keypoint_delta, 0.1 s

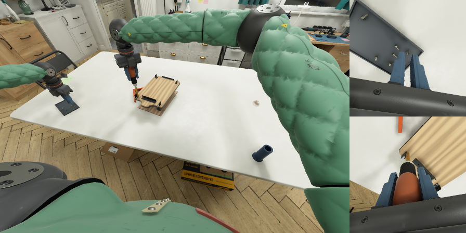R -221 379 598, -1 100 -2, 83 2 56, 34. L -657 550 587, 0 100 0, 97 0 -24, 11. Camera 602, 0 76 65, 100 -1 0

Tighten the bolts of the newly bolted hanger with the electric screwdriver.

R500505500528500519471499481 L500500500
